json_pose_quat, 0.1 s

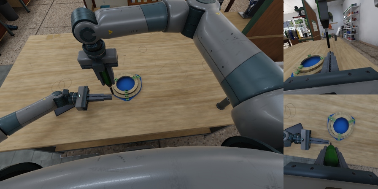R 469 110 229, 2 1 -100, 0 -100 -1, 34. L 469 133 87, 0 -99 -12, -100 0 1, 2. Camera 122 -5 680, 50 -6 -86, -11 -99 0
{"right": {"position": [0.469, 0.110, 0.229], "rotation": [0.004, -1.000, 0.000, -0.012], "gripper": 0.034}, "left": {"position": [0.469, 0.133, 0.087], "rotation": [0.470, 0.531, -0.528, 0.467], "gripper": 0.002}}

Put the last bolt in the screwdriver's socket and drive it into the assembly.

{"right": {"position": [0.467, 0.119, 0.227], "gripper": 0.024}, "left": {"gripper": 0.000}}
